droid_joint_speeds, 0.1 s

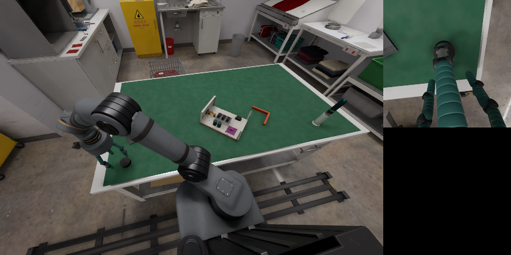R joints -42 -22 38 85 -19 68 96, 363 477 88, -1 -1 -100, -78 -63 1, 81. Torso joints 655. Base. Camera 12 152 721, 58 -13 -80, -22 -98 0

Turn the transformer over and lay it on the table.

[0.06, -0.01, 0.13, 0.02, 0.06, -0.19, -0.14, 0.35, 0.000, 0.000, 0.000, 0.00]
